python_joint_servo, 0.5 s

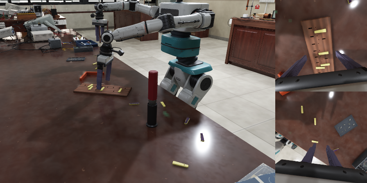R joints 123 70 -125 79 -78 86 -22, 469 -514 164, 5 2 -100, 46 -89 1, 45. L joints 91 12 -112 41 -71 68 -12, 658 146 49, 12 -10 -99, 62 78 0, 128. Torso joints 306. Base. Camera 977 1234 489, -40 -82 -40, -90 44 0
right.servo_j([2.154, 1.228, -2.188, 1.386, -1.364, 1.495, -0.381])
right.gripper.move(0.045)
left.servo_j([1.586, 0.208, -1.949, 0.718, -1.241, 1.187, -0.206])
left.gripper.move(0.128)
torso.move(0.306)
base.move(0.000, 0.000, 0.000)

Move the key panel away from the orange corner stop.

right.servo_j([1.920, 1.194, -2.161, 1.068, -1.342, 1.343, -0.051])
right.gripper.move(0.032)
left.servo_j([1.590, 0.209, -1.949, 0.719, -1.240, 1.190, -0.206])
torso.move(0.304)
